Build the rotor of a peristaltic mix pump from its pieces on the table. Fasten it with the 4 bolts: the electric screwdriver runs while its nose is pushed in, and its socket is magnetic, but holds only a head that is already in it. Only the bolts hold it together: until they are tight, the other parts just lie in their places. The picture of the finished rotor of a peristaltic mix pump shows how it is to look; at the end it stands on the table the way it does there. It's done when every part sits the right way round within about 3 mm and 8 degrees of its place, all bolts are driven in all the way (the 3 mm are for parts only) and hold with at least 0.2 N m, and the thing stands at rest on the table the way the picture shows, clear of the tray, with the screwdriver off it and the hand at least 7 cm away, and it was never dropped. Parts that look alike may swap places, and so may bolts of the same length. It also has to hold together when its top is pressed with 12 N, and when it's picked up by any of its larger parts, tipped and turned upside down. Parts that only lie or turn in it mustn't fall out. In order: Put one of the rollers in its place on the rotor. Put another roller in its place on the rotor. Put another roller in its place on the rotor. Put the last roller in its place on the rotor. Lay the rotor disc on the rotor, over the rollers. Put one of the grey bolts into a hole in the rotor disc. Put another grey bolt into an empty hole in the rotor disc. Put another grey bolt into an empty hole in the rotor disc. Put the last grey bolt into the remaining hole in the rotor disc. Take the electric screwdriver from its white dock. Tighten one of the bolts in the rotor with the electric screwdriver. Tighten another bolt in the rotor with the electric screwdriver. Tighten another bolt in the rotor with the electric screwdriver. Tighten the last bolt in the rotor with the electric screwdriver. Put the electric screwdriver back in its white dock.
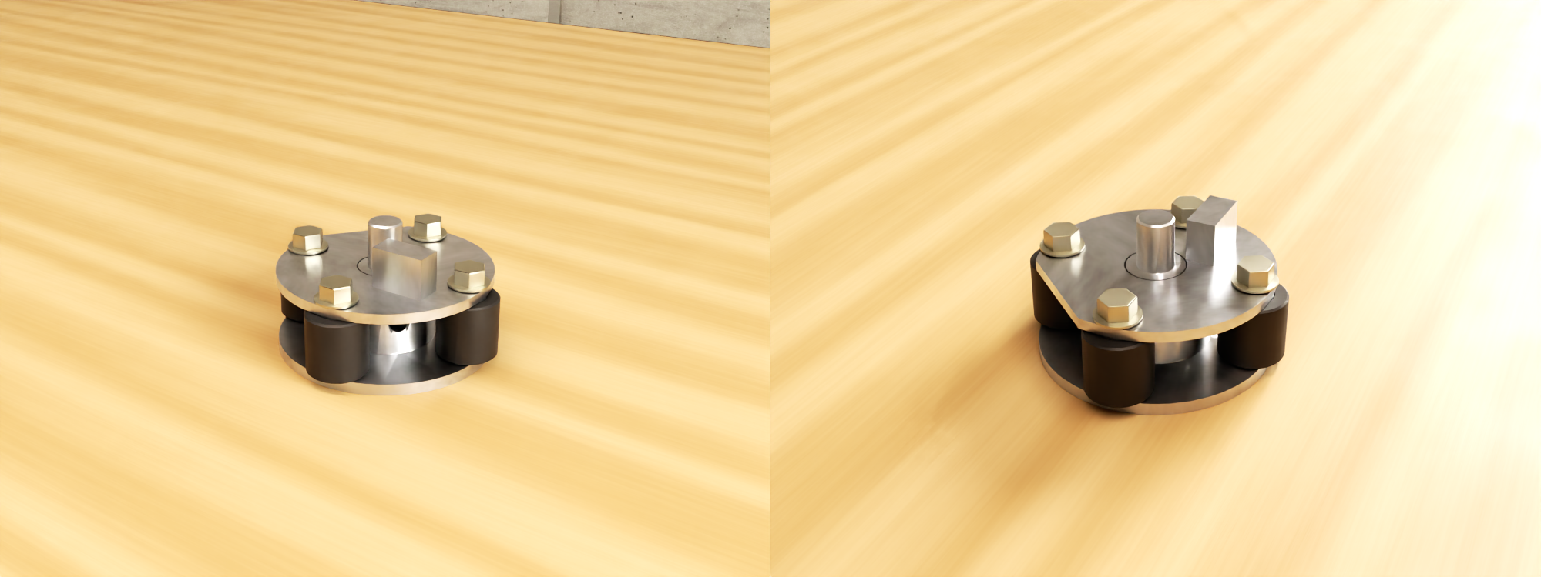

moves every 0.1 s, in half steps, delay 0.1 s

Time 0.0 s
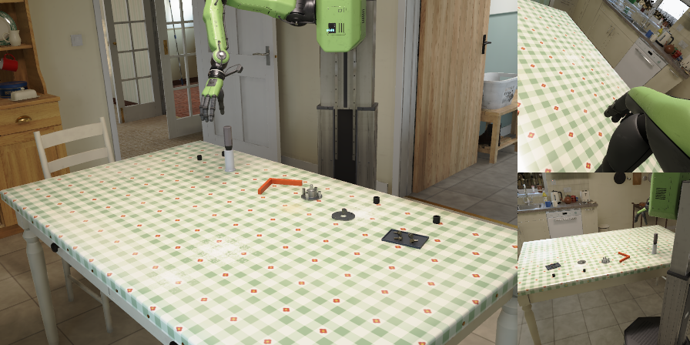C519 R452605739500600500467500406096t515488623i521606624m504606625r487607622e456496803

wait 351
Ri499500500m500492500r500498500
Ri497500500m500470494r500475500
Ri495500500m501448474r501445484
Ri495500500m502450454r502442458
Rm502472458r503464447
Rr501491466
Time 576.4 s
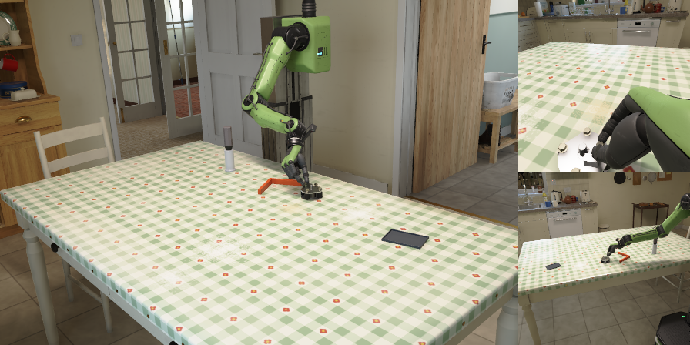C519 R530658692542581459431499427000t517537624i516558625m507544567r490541560e489608791

R493506504490488488500i501495499
R493504502490488488500
R496502502493488490500t500503499i501496499
R496502502494492494500
R497500500497496497500t501504499
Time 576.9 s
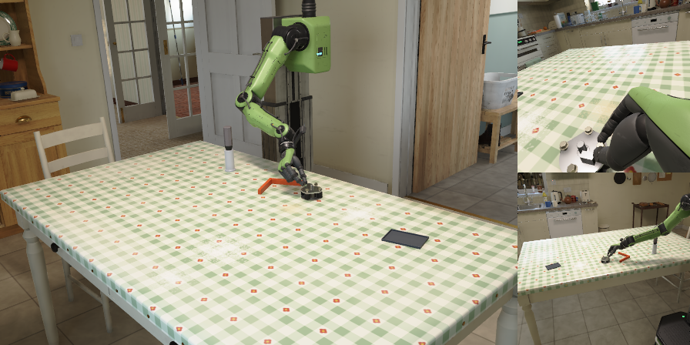C519 R529659693554573458439499420000t514536624i516557625m507544567r490541560e482606794

hold
Ri500497499
hold
hold
hold
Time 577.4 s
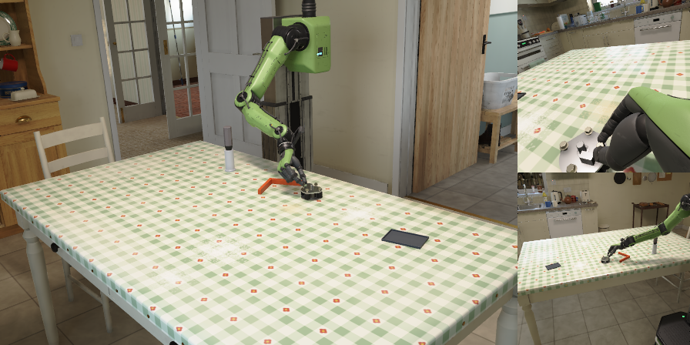C519 R529659693555572458440499420000t515536624i516557625m507544567r490541560e481606795

hold
hold
hold
hold
hold
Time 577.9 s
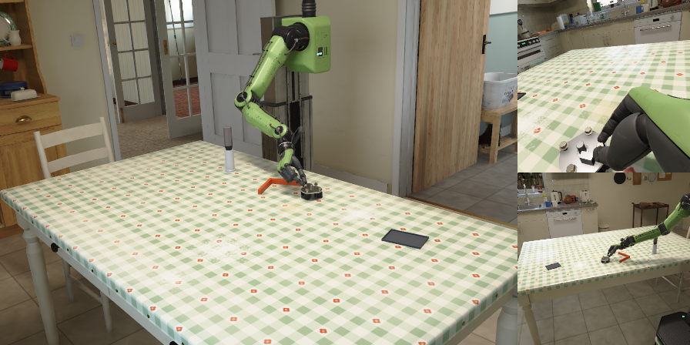C519 R529659693555572458440499420000t515536624i516557625m507544567r490541560e481606795

hold
hold
hold
hold
hold
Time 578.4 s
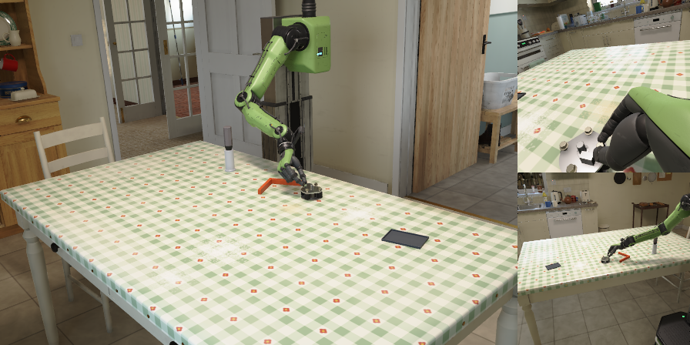C519 R529659693555572458440499420000t515536624i516557625m507544567r490541560e482606795

hold
hold
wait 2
R500504500
R500508500500498500500
R500510500
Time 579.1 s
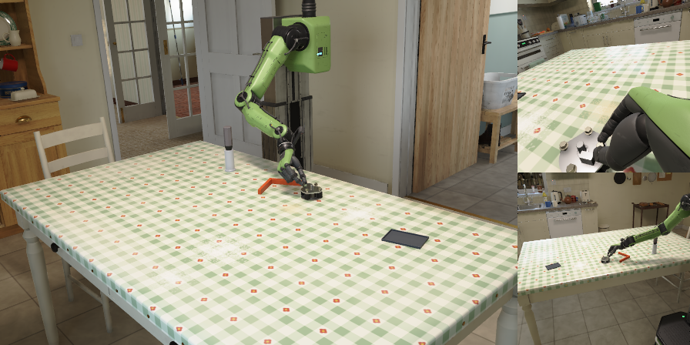C519 R529660693555572458440499420000t515536624i516557625m507544567r490541560e482606795

R500508500500498500500
hold
R500502500i500497499
Rt500501500i500499500
R500502500t500499500i500501500
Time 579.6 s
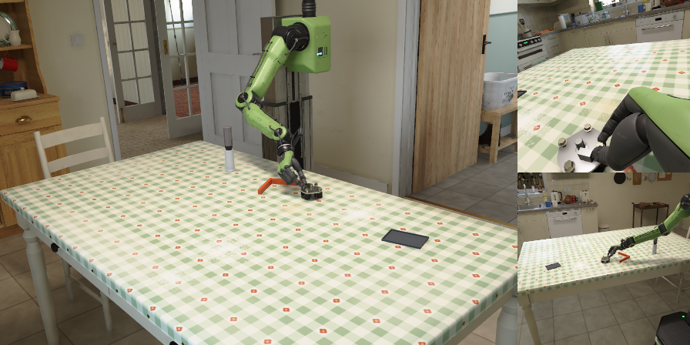C519 R529661693556572459441499419000t515536624i516557625m507544567r490541560e482606795

Rt500498500i500502500
Rt500498500i500502500
hold
Rt499499500
hold
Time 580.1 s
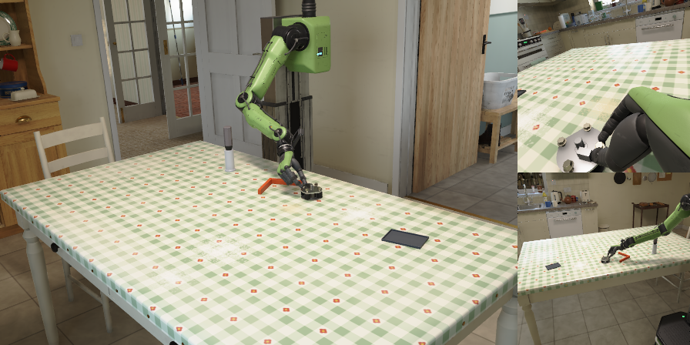C519 R529661693556572459441499419003t516534624i516560625m507544567r490541560e482606795

hold
hold
hold
hold
hold
hold
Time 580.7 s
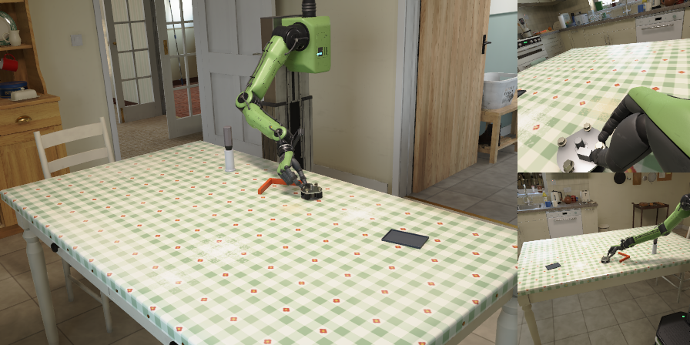C519 R529661693556572459441499419003t515533624i516560625m507544567r490541560e482606795

hold
hold
hold
hold
hold
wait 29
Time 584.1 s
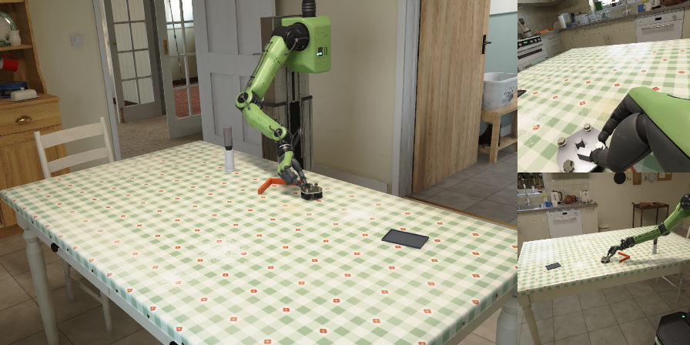C519 R529661693556572459441499419003t515533624i516560625m507544567r490541560e482606795

hold
hold
hold
hold
hold
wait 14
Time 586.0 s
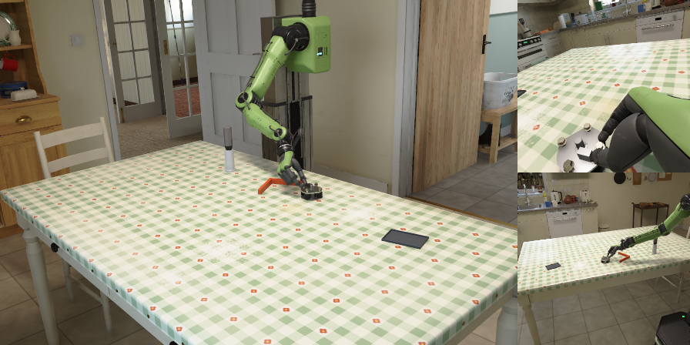C519 R529661693556572459441499419003t515533624i516560625m507544567r490541560e482606795

hold
R500498500
R500482500496496502500
R503464500493490504500
R507456501490486510500t500499500i499501500m500500502r500499503
R514460502489480514500r500499504
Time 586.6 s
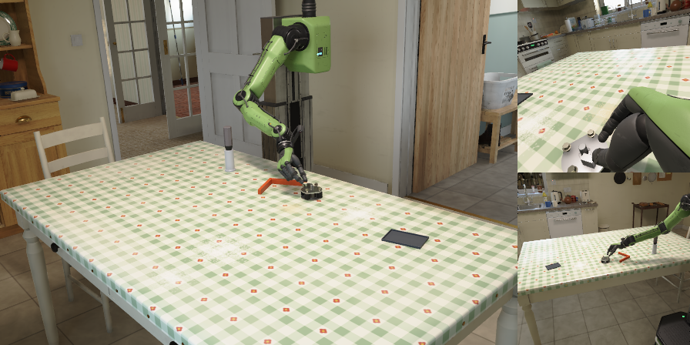C519 R529656693556572459445495416003t515533624i516560625m507544567r490541560e480604794

R521464504489476517500i499502500m500500502r500499505
R526470505488474519500t500499500i500501500m500500502
R527474504488474519500r500500502
R526476505486474520500m499500502
R526480508486474520500m499500502r500500501
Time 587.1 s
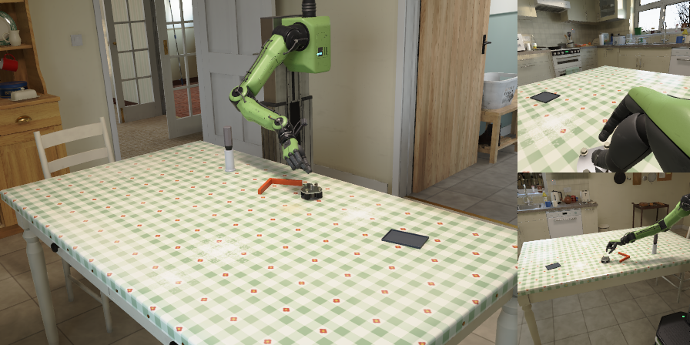C519 R535648694552577463467478408006t515532624i516562625m507544570r490540565e476600793

R526484511486474520500m500500502
R526488514486474520500m500500502
R524492515486474520500m500500502
R523496516485474519500m500500502
R523498516485476519500
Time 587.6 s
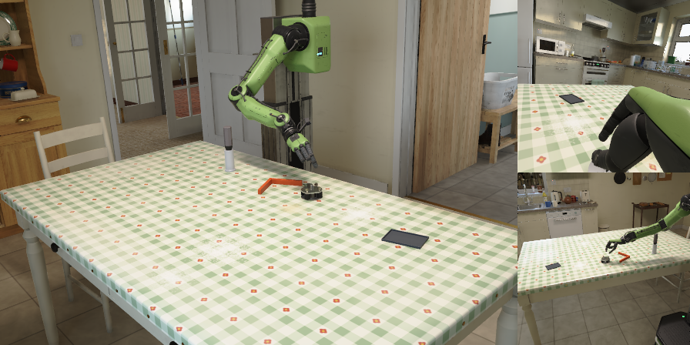C519 R542645698545582464499460408006t515532624i516562625m506543574r490540566e475600793

R522498518484476520500
R523500519484476520500
R522500521484476520500
R522500521482476519500
R520500522482476519500
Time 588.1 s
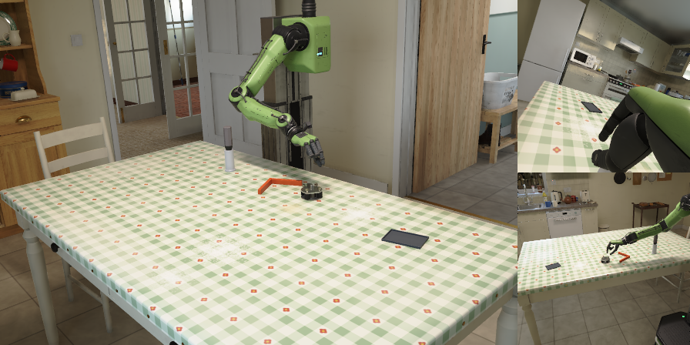C519 R547645702538584461525450417006t515532624i516562625m506543574r490540566e475601795

R520500522481478520500
R520500522479478519500
R519500524479478519500
R518500525479478519500
R518500525478478518500
